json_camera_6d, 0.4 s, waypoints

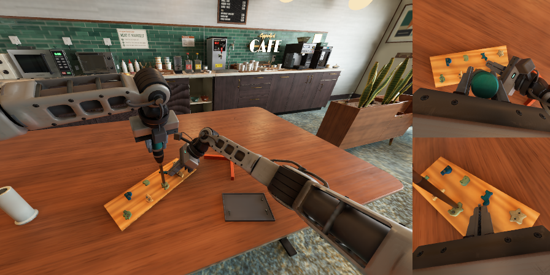R -137 136 572, -71 66 24, -18 -51 84, 3. L -155 27 451, -22 61 76, 86 -24 44, 32. Base. Head -10 31. Camera 430, 0 -86 -51
{"right": {"position": [-0.137, 0.136, 0.572], "rotation": [-0.680, -0.558, -0.477, -0.178, -0.505, 0.844], "gripper": 0.003}, "left": {"position": [-0.155, 0.027, 0.451], "rotation": [-0.456, -0.754, 0.474, 0.863, -0.243, 0.444], "gripper": 0.032}, "base": [0.000, 0.000, 0.000], "head": [-0.181, 0.533]}

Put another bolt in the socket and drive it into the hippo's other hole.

{"right": {"position": [-0.135, 0.146, 0.577], "rotation": [-0.692, -0.552, -0.465, -0.174, -0.498, 0.850], "gripper": 0.005}, "left": {"position": [-0.155, 0.031, 0.453], "rotation": [-0.459, -0.754, 0.470, 0.863, -0.252, 0.438], "gripper": 0.023}, "base": [0.000, 0.000, 0.000], "head": [-0.188, 0.533]}
